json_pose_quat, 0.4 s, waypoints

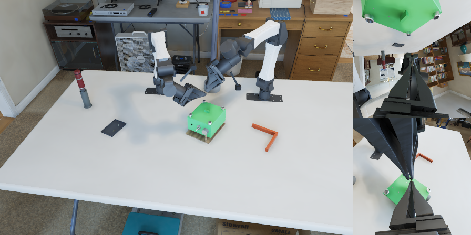R 368 -12 219, -11 82 -56, 92 30 25, 1. L 357 7 235, 37 -75 -54, 92 23 30, 6. Camera 1448 96 979, -75 -17 -64, -18 98 -5
{"right": {"position": [0.368, -0.012, 0.219], "rotation": [0.301, -0.471, -0.748, -0.358], "gripper": 0.001}, "left": {"position": [0.357, 0.007, 0.235], "rotation": [0.445, 0.595, 0.646, -0.174], "gripper": 0.006}}

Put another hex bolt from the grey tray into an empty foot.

{"right": {"gripper": 0.016}, "left": {"position": [0.358, 0.007, 0.235], "rotation": [0.446, 0.595, 0.646, -0.174], "gripper": 0.004}}
